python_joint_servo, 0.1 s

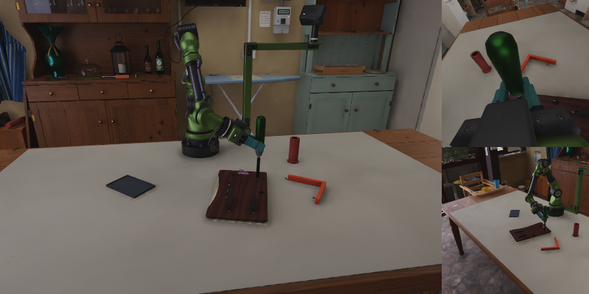R joints 23 22 24 128 49 69 -161, 323 178 141, 2 87 -50, 100 -2 0, 33. Camera 1257 -93 507, -92 14 -36, 15 99 0
arm.servo_j([0.406, 0.378, 0.413, 2.236, 0.856, 1.197, -2.803])
arm.gripper.move(0.033)

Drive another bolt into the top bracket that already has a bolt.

arm.servo_j([0.404, 0.388, 0.413, 2.240, 0.863, 1.182, -2.811])
arm.gripper.move(0.000)
